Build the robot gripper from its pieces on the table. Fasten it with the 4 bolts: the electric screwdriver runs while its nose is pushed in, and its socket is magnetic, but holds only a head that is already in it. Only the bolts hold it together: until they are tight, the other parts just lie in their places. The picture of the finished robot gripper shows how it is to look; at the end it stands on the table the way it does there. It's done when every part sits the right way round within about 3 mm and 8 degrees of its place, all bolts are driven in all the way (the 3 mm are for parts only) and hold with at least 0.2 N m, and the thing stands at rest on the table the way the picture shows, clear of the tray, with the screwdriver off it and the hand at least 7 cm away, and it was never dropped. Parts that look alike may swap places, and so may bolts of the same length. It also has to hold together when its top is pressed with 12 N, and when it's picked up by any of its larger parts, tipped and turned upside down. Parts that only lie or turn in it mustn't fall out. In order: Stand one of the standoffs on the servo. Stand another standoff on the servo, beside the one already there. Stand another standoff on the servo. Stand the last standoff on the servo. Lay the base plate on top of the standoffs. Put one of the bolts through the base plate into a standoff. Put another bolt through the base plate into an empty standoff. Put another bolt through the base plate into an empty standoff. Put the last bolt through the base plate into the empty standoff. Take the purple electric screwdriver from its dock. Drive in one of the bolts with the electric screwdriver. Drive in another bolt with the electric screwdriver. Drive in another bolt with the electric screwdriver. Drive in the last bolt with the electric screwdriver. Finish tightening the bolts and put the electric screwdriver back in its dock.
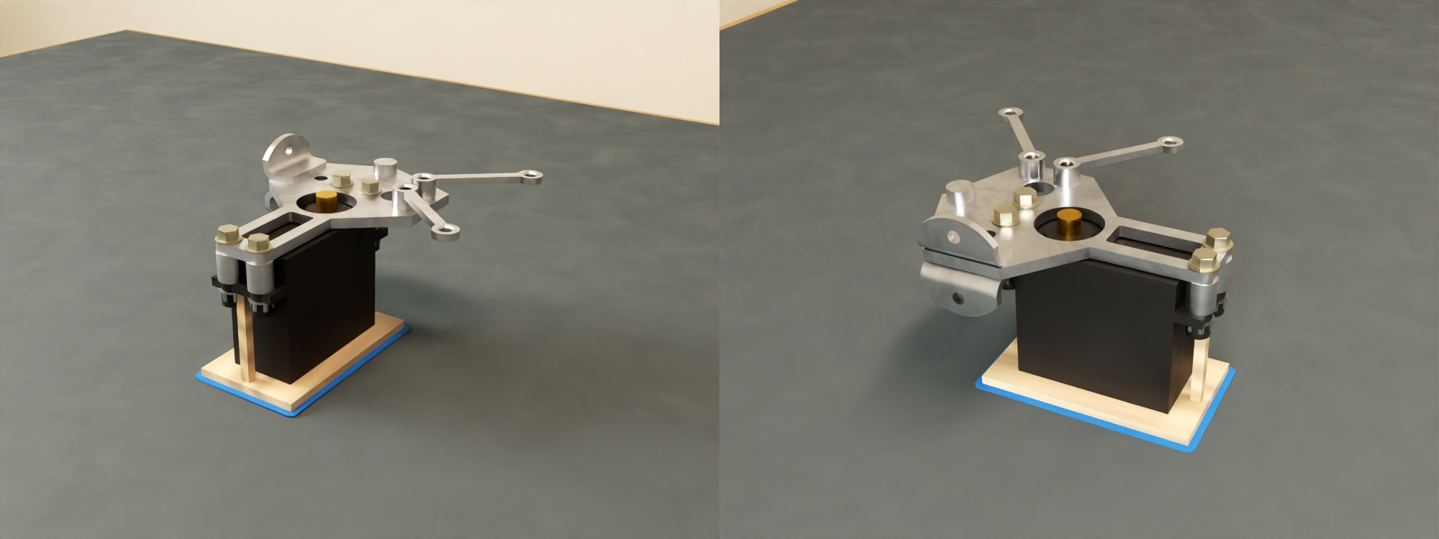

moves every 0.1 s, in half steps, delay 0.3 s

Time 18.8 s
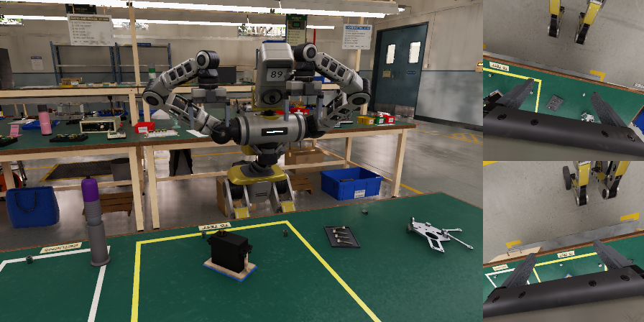C516 R471547518500600500596500528110e417520556 L551542521500600500596500528110e609520550

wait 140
R498500499500502500500
R497500498499504497500
R491500495500508496500
R488500493500514493500e492508509
R484502491500518493500
R481502489499522490500e487514513
R476504486500526488500
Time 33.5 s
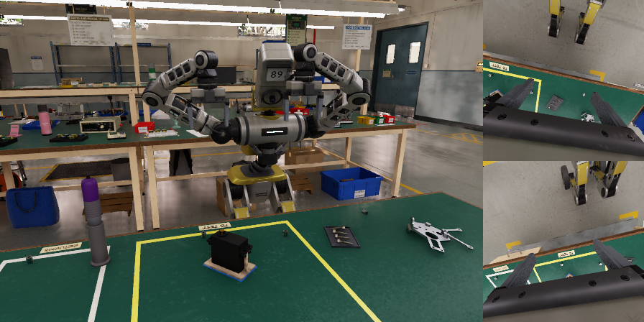C516 R471547517502600500597499525110e416521556 L551542521500600500596500528110e609520550

R472504484499528486500e482524515
R472506481501532482500e481526517
R470510480502536480500e481530517
R468514476504538481500e481534512
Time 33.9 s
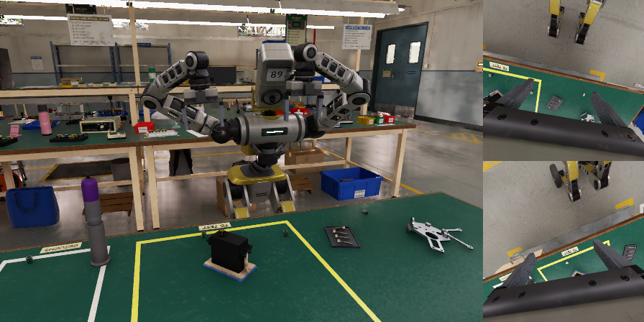C516 R467547515509600499599491509110e414525559 L551542521500600500596500528110e609520550

R466518475505538480500e481538509
R467520474509538477500e482542508
R471524471510540476500e482544503
R473530468511540477500
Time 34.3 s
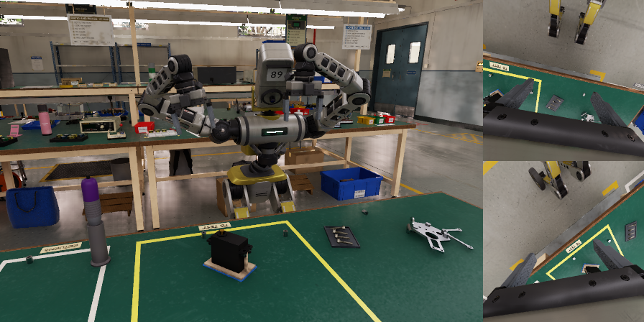C516 R460549510522597497596478483110e409532562 L551542521500600500596500528110e609520550

R478534466513538478500e487548495
R482538464516538477500
R487540462518536478500e494548487
R496542460519534479500e496552475
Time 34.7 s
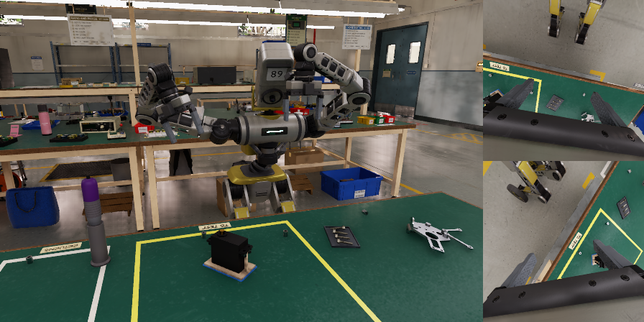C516 R453555504538592494581464454110e405542563 L551542521500600500596500528110e609520550

R505546456521532480500e499548469
R512544456522530483500
R517544455524528486500
R524542456525526489500
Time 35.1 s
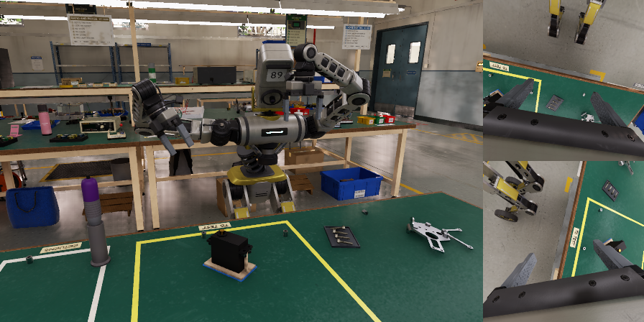C516 R451563496552585494559460430110e404552559 L551542521500600500596500528110e608520550

R529540454524524491500e514526457
R533536456524524495500e514510460
R537534457521522500500e517502459 Le500502500
R537530457520522502500
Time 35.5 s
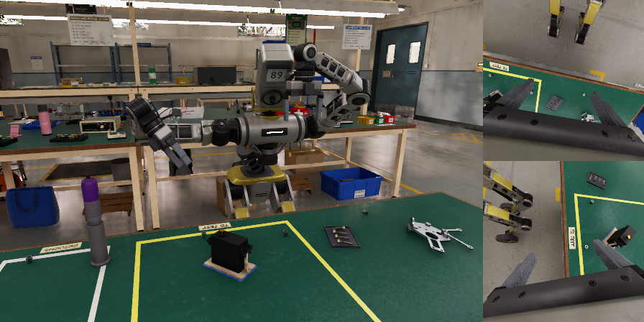C516 R454573486560580497538469413110e405560551 L551542521500600500596500528110e608520550

R539520453522524506500e524492451
R542516453520524509500e527476451 Le496498502
R534520462516522512500e522478462
R524514463513522513500e522478467
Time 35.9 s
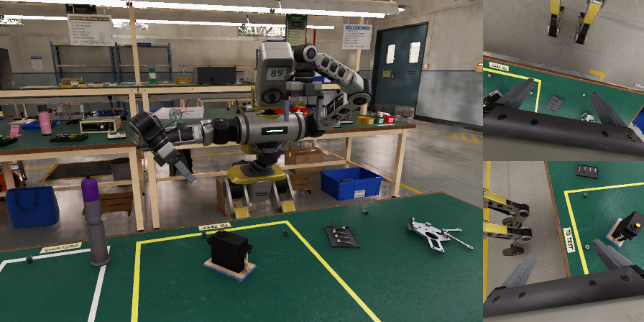C516 R461581478561579500523482404110e409564543 L551542521500600500596500528110e609520550

R522508467511520513500e522472471 Le497502501
R514510471508520514500e520474477
R508502470505520515500
R506498474504520514500e517472482
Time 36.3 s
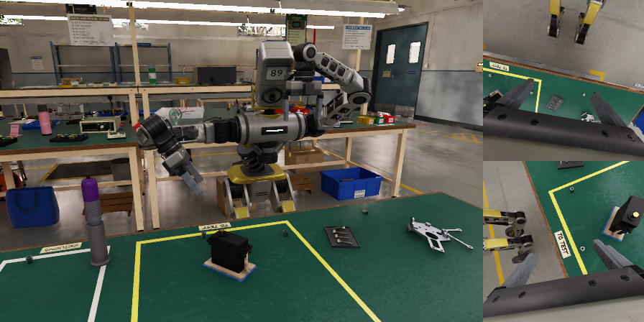C516 R468584469555583501508496400110e414559533 L551542521500600500596500528110e609519550

R503500476504518514500
R499496478502516513500e513472489
R497496482500514512500
R496494484498514511500e509476496
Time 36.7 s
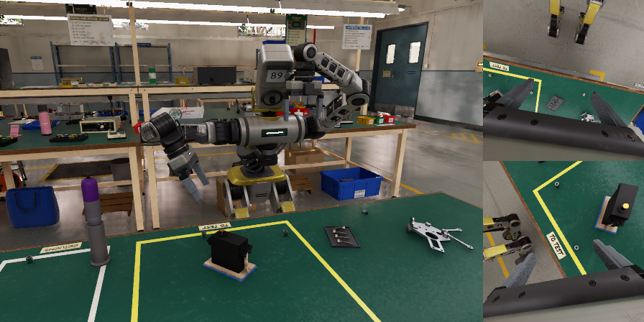C516 R471585463546589498493502400110e419553529 L551542521500600500596500528110e608520550

R493496484499512509500
R494494487500510507500
R495496492500508504500e505486499
R498498496500504504500
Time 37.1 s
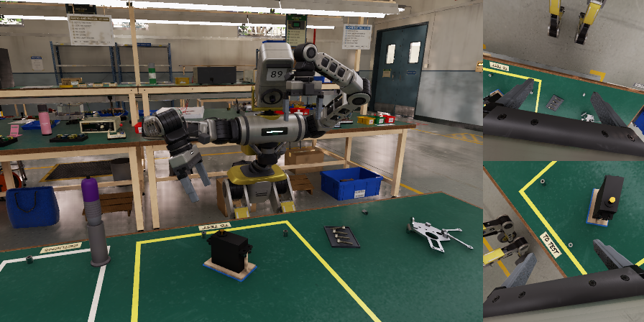C516 R470584459538592494482501402110e421548527 L551542521500600500596500528110e609520550

hold
hold
hold
hold
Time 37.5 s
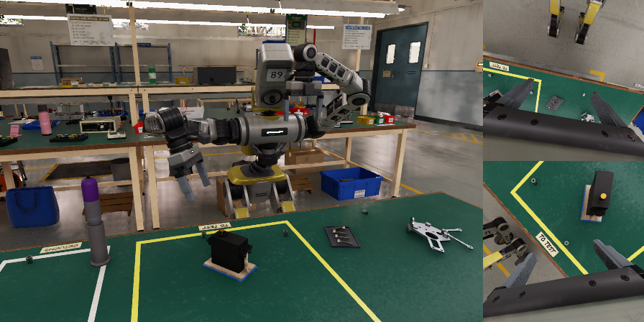C516 R469583457533594492476500403110e423545526 L551542521500600500596500528110e608520550

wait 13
R500500500500500500493
R500514500
R500532500500500500467
R500556500
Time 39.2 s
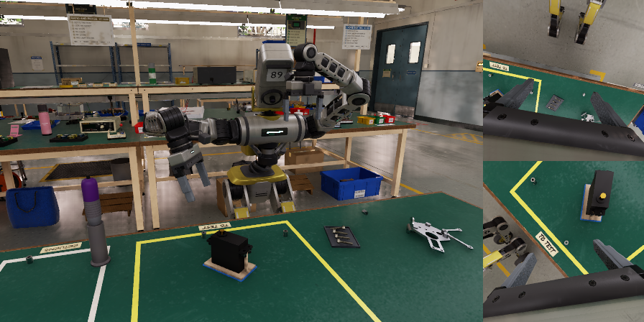C516 R469583457533594492476500403110e423545526 L551542521500600500596500528110e608520550

R500572500498500499464
R499576502
R499570502501500498490
R500554500
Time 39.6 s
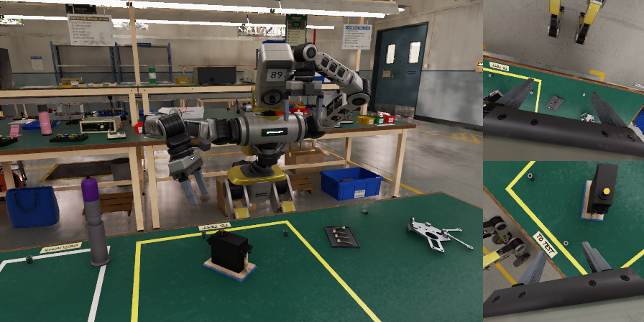C516 R469590457533594492476500403070e422548526 L551542521500600500596500528110e608520550

R501538498500500500500
R500520500
R500508500
hold
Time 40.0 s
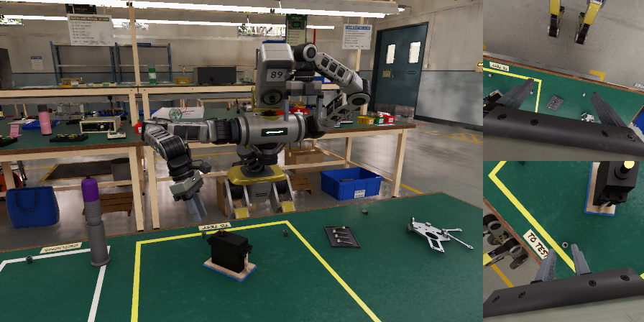C516 R469604457534594492476501403030e420552527 L551542521500600500596500528110e608520550

hold
hold
hold
hold
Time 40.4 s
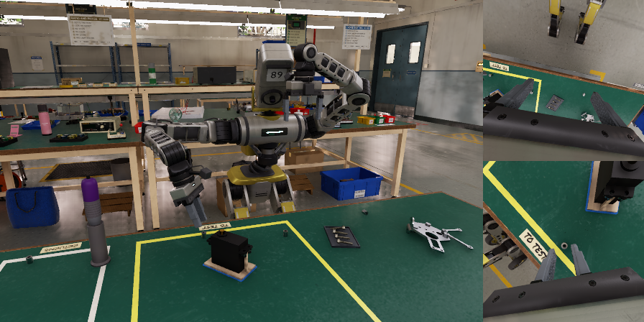C516 R469607457534594492476500403030e420553527 L551542521500600500596500528110e608520550

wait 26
R500506500
R501518498
R501528498
R500532500e501500498
R500530500
R500524500
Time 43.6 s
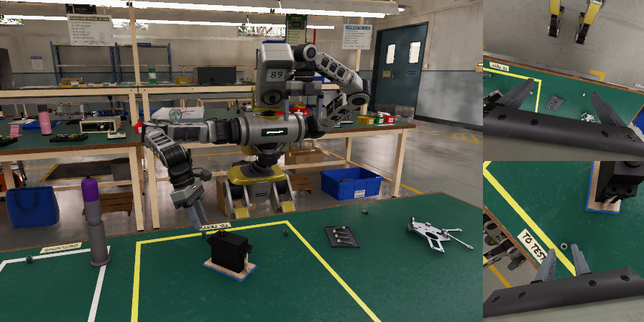C516 R469609457534594492476500403030e420554526 L551542521500600500596500528110e608520550

R500520500
hold
hold
hold
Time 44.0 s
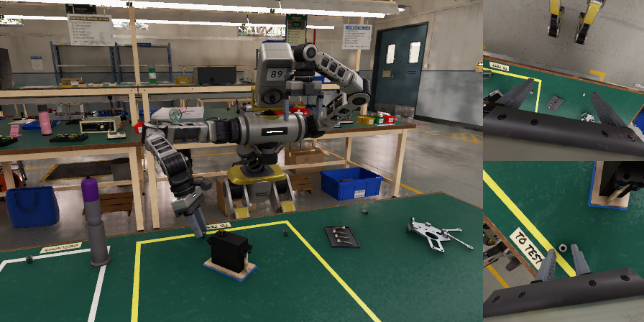C516 R469615457533594492476500403030e421554526 L551542521500600500596500528110e609520550

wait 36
R503500499
R503502499500500500481
hold
hold
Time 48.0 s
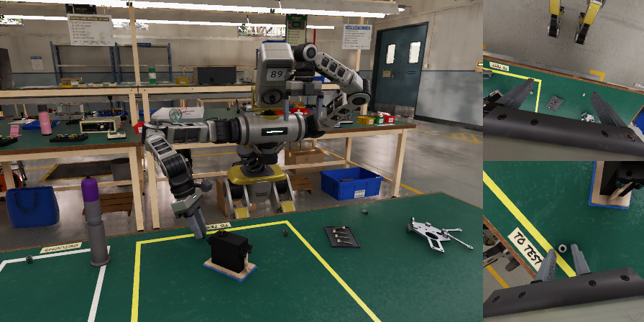C516 R469616457534594492476500403030e421555526 L551542521500600500596500528110e609520550

hold
hold
R500500500500500500496
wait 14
R500492500
R500474500
R500456496500502500500
R504444489500508500500
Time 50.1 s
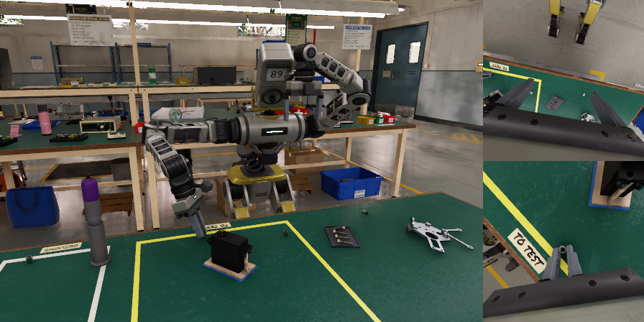C516 R470616456533594492476500403013e421555526 L551542521500600500596500528110e609520550

R513434473500514500500
R522422455499518502500
R528418440501522503500
R534426423500528500500
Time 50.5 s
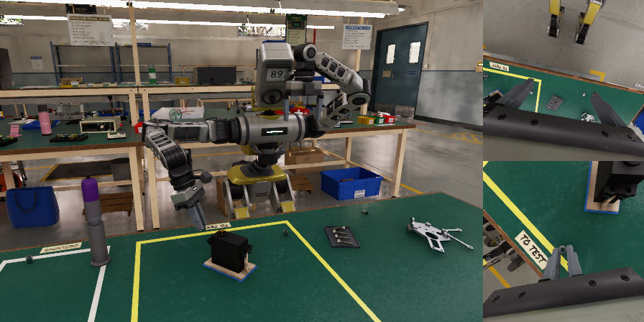C516 R470608455533594491473500404013e421553526 L551542521500600500596500528110e609520550

R534450418500530500500
R526488427498526499500e571486458
R518518446497520501500
R506532471497512501500
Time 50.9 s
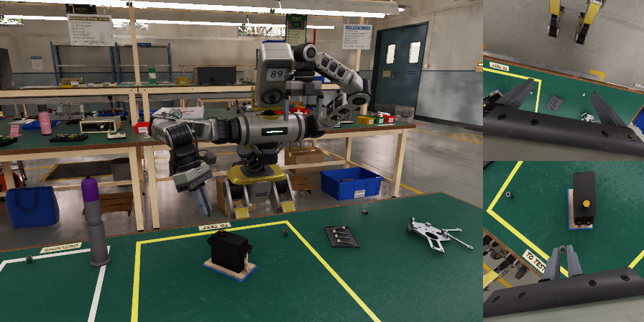C516 R476591443531594486458501409013e432546517 L551542521500600500596500528110e609520550

R499532490
R497520498
hold
hold
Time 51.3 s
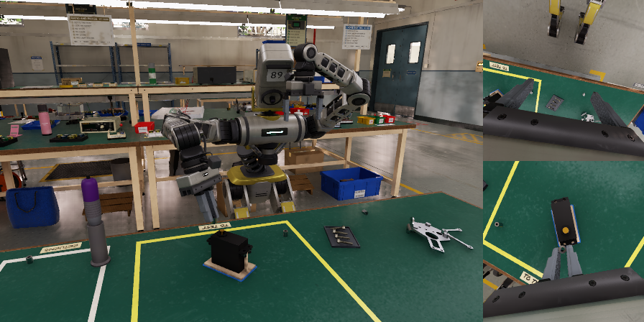C516 R480592431528594481445500417013e443545511 L551542521500600500596500528110e608520550

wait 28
R502502501
R503502499
R504504498
R506504497
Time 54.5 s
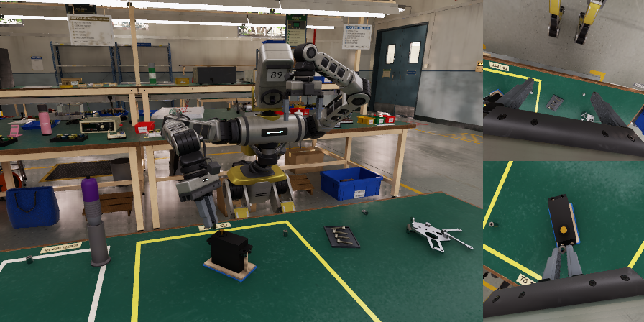C516 R480595431528594481445500417013e443546511 L551542521500600500596500528110e608520550

R505504499
R503506499
R502508501
R502508501
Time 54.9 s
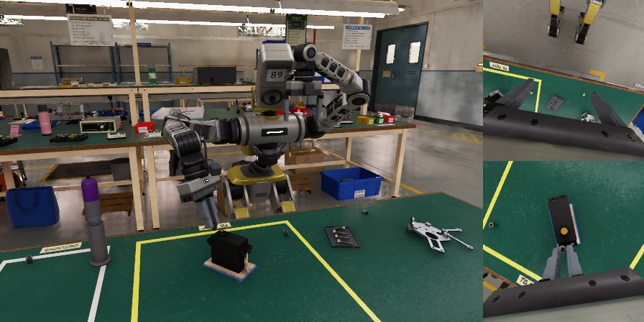C516 R480596431528594481445500417013e444547510 L551542521500600500596500528110e608520550

R502510501
R500510500
R500510500
R501510498
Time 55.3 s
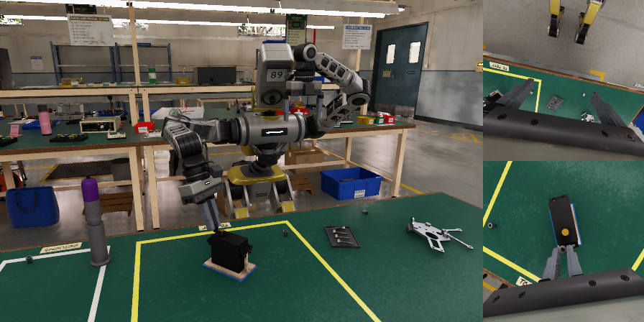C516 R481597431528594481445500417013e444547510 L551542521500600500596500528110e608520550

R501508498
R501506498
R500504500
R500500500
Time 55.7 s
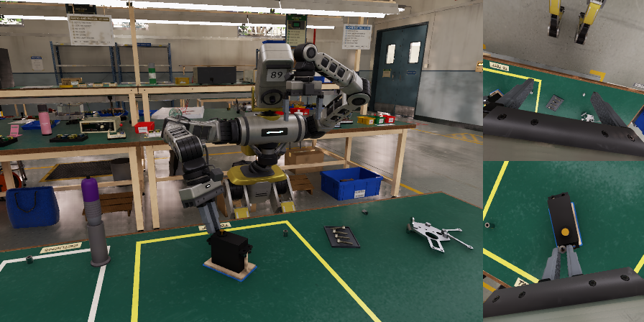C516 R481599431528594481445500417013e443548510 L551542521500600500596500528110e608520550

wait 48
R497500501
hold
R497500501
hold
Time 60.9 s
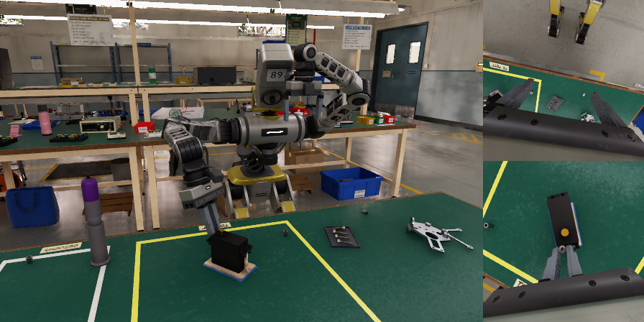C516 R481600431528594481445500417013e444548510 L551542521500600500596500528110e608520550

hold
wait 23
R500500500501500498515
R500500500501500498508
R500500500500500500500
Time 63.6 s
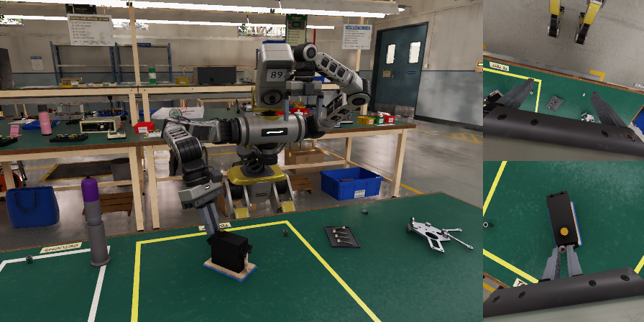C516 R481600431528594481445500417013e443548510 L551542521500600500596500528110e608520550

hold
R500496500
R497486501
R495478504
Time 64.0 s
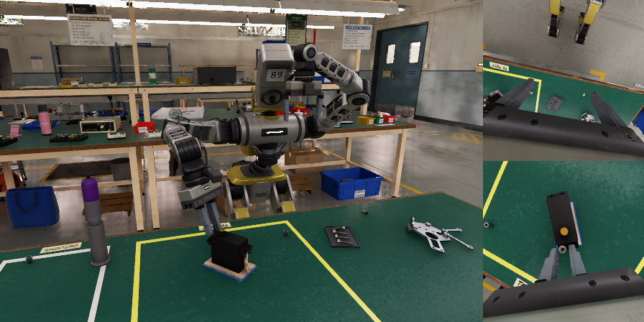C516 R481600431529594481445500417021e443549510 L551542521500600500596500528110e608520550

R494476506
R495482504
R496492502
R497498501
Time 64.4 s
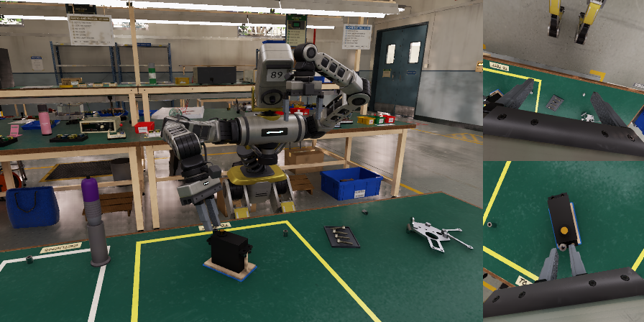C516 R480596431529594481445500417021e443547510 L551542521500600500596500528110e608520550

hold
hold
hold
hold
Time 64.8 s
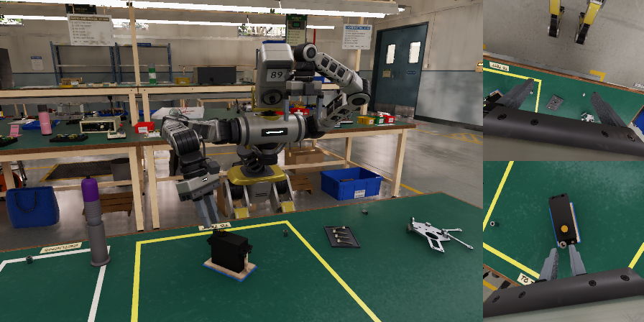C516 R479595432529594481445500417021e442547511 L551542521500600500596500528110e608520550

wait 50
R500498500
R500484500
R501466503497496501500
R500444507492488505500
R496430514487480511500
R493420531479470516500
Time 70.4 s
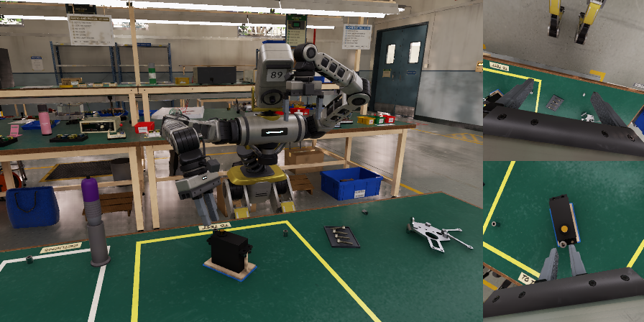C516 R479592432529594481445500417021e442546511 L551542521500600500596500528110e608520550

R491418548475462518500
R490418561475456523500
R491420567475454527500
R490422573475456527500e457476549
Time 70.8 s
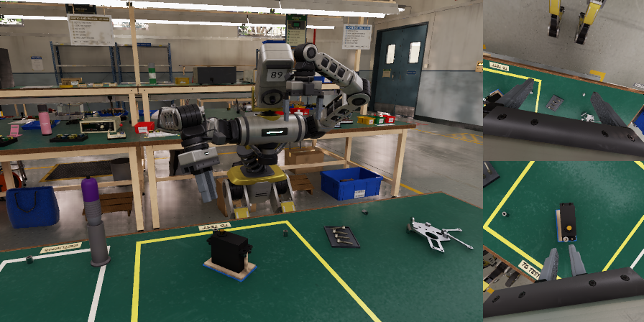C516 R479577437525593474461485409021e439540515 L551542521500600500596500528110e608520550

R488426576478458526500
R488432567484466523500
R492440553489474519500
R497454537492482514500
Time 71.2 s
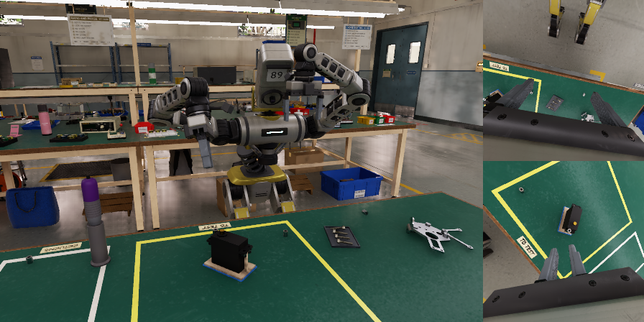C516 R476560451517591463497463407021e428535525 L551542521500600500596500528110e608520550

R499468525495488509500
R499484513498494503500
hold
hold
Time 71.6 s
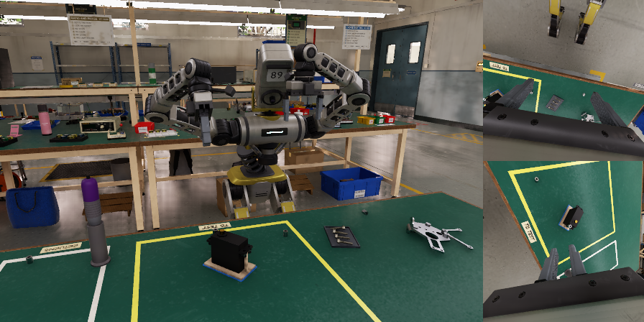C516 R475548462513590458518456412021e424533531 L551542521500600500596500528110e608520550

hold
hold
hold
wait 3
R497500501 L498500499 B500500496
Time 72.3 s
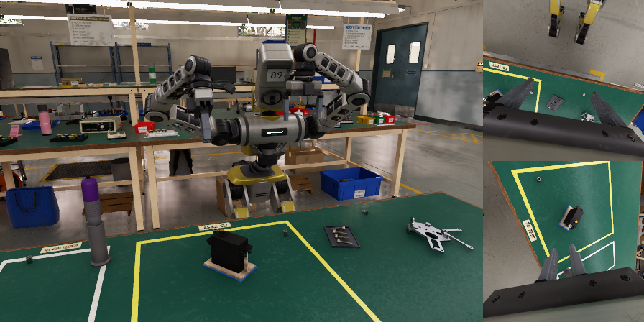C516 R475547463513590457520456413021e424532532 L551542521500600500596500528110e608520550

R489500503500502500500 L494500499500502500500 B500500488
R474500508500504500500 L486500496500506500500 B500500477
R463500515500508500500 L478500494500508500500 B500500468
R461500519500508500500 L474500494500508500500 B500500459
R463498520500508500500 L475500495500508500500 B500500451
R463498520500508500500 L476500497500508500500 B500500443
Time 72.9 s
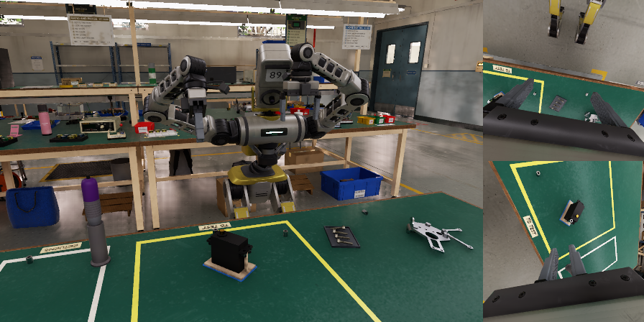C516 R467547466511590457516456412021e420533537 L547542520500600500597500522110e605520547

R466500522500508500500 L478500498500508500500 B500500436
R472500521500506500500 L479500500500506500500 B500500430
R476500521502506501500 L483500502500506500500 B500500426
R481500517502506501500 L485500503 B500500422
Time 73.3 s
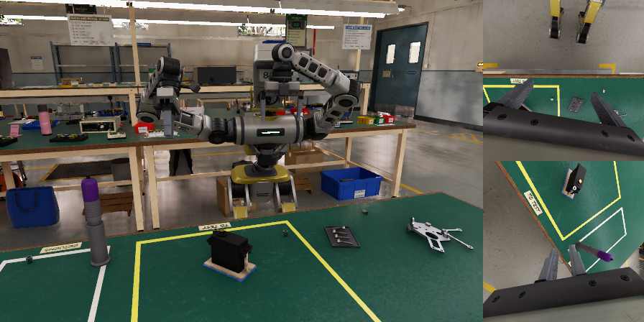C516 R441547480502590455498455410021e408537557 L530542517500600501600500502110e591520535

R486500515500504500500 L489500503498504499500 B500500420
R490500513500502500500 L492500502 B500500418
R495500509500502500500 L495500501499502502500 B500500418
R498500503 B500500420
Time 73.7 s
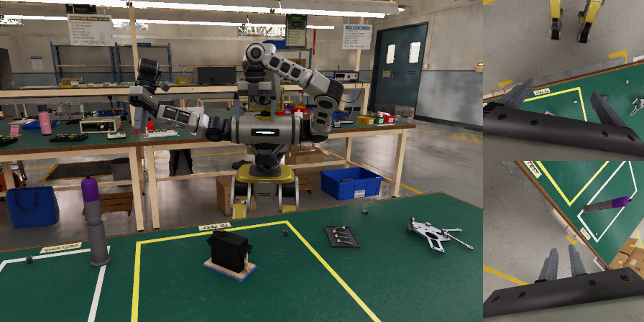C516 R412547507490590457474456414021e399539587 L507542519500600501597500476110e571520523

R501498498 B500500422
R503498495 L504500498 B500500425
R504500489500498500500 L506500497500498500500 B500500430
R506500482500496500500 L510500494500496500500 B500500436
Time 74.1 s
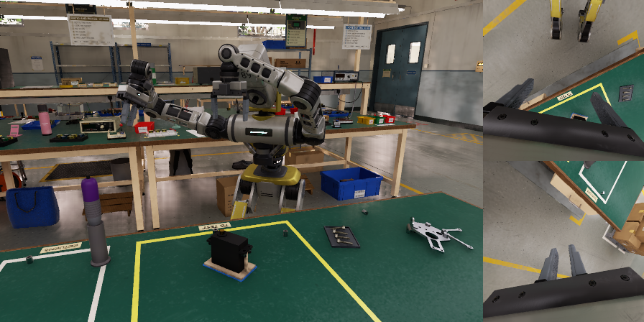C516 R391547540479590461453456424021e399540619 L486542527500600500588500452110e550520515

R507500476500496500500 L512500491500496500500 B500500442
R507500472500494500500 L513500489500494500500 B500500450
R507500469500494500500e502482485 L514500488500494500500 B500500458
R507500465500494500500 L515500486500492500500 B500500467
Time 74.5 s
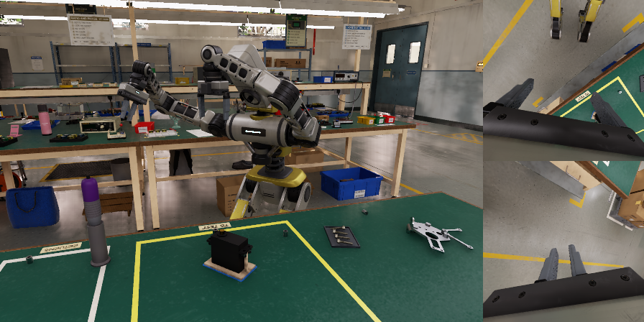C516 R381547567472590466439456435021e405539645 L472542536500600500577500436110e532520511

R509500461500492500500 L516500484500492500500 B500500476
R507500456502490501500 L519500483500492500500 B500500486
R507500456500492500500 L520500482501492498500e524496484 B501500495
R508500458500492500500 L519500483501492498500 B507500500
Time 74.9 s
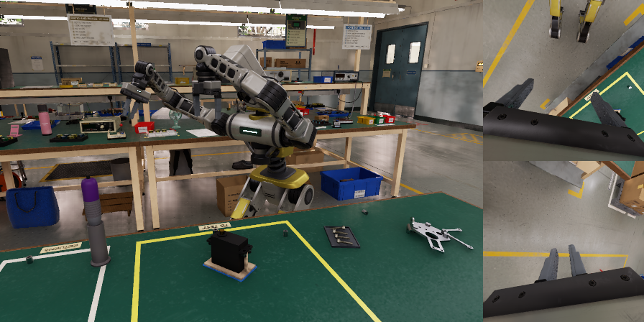C516 R379547580469590468433456440021e412536656 L467542541500600500571500429110e522520509

R507500469500494500500 L513500487500494500500 B518500501
R502502480 L505502491 B530500500
R499502490500498500500 L500502496500498500500 B540500500
R498502496 L501500498 B549500500
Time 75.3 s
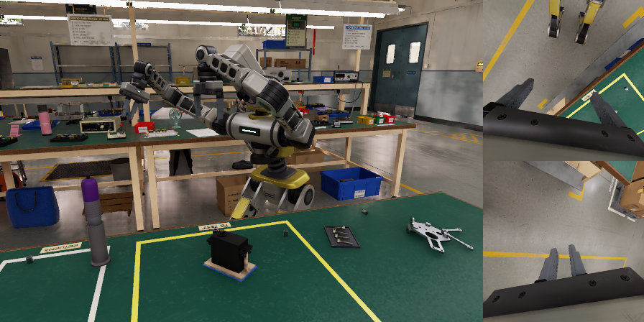C516 R379547574470590467436456437021e411533653 L469542538500600500573500432110e524520505

B556500500
B562500500
B566500500
R500500500 B567500500
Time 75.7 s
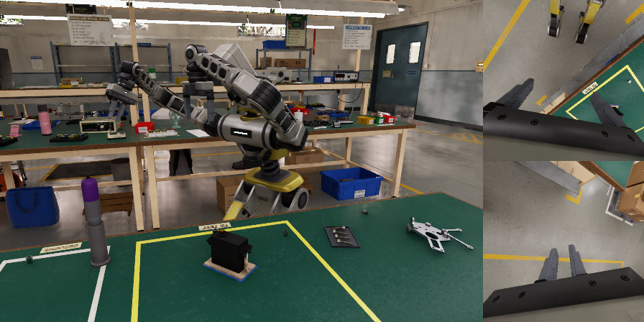C516 R369547559471590467437456436021e400532639 L459542525500600500575500433110e514520492

B566500501
B563500501
R501498498 L500500500 B559500500
R500500500 B553500500
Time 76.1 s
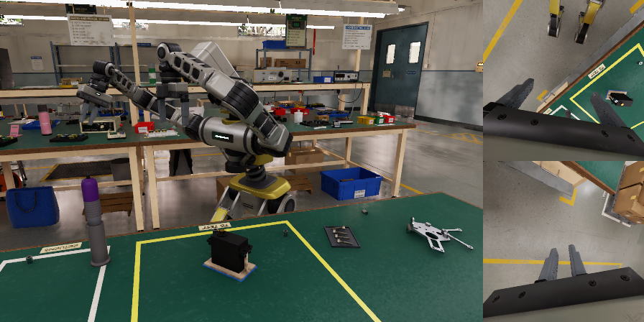C516 R350547538471590467437456436021e382532618 L440542504500600500575500433110e496520472

B545500500
B536500500
B525500500
B514500500
